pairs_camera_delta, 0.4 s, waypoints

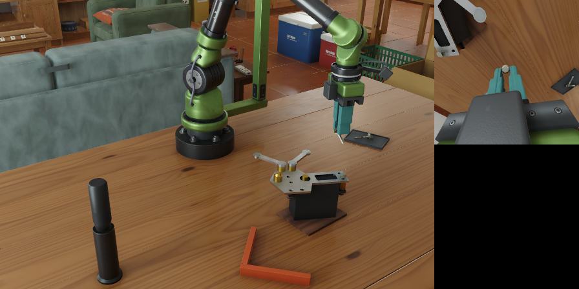R 294 -41 1141, 4 89 45, -18 -44 88, 14. Camera 647, 0 -89 -46

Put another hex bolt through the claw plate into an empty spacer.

position x=-54 y=+20 z=-54 rotation rx=+0.1 ry=+12.6 rz=+22.0 grip=-13
